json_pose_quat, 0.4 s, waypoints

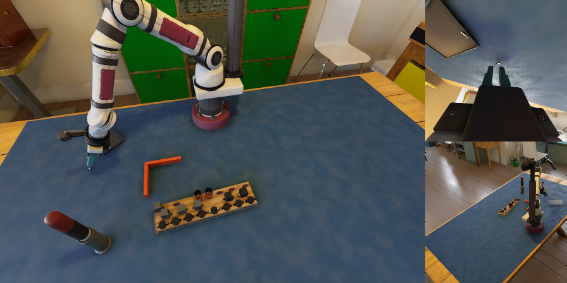R 180 -470 45, -9 -55 -83, 98 10 -17, 13. Camera 654 -95 614, -63 9 -77, 18 98 -3
{"arm": {"position": [0.180, -0.470, 0.045], "rotation": [0.154, 0.623, 0.726, -0.248], "gripper": 0.013}}

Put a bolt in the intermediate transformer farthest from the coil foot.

{"arm": {"position": [0.183, -0.466, 0.039], "rotation": [0.177, 0.703, 0.578, -0.375], "gripper": 0.014}}
